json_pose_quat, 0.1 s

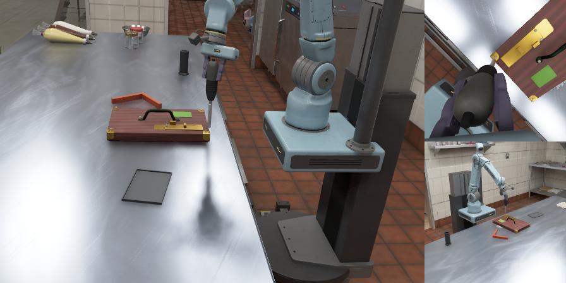R 431 130 211, 18 29 -94, 86 -51 0, 33. Base. Camera 579 1364 586, -13 -89 -43, -99 11 7
{"arm": {"position": [0.431, 0.130, 0.211], "rotation": [0.084, -0.856, -0.486, -0.152], "gripper": 0.033}, "base": [0.000, 0.000, 0.000]}

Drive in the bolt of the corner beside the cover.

{"arm": {"position": [0.432, 0.130, 0.212], "rotation": [0.086, -0.856, -0.486, -0.151], "gripper": 0.000}}
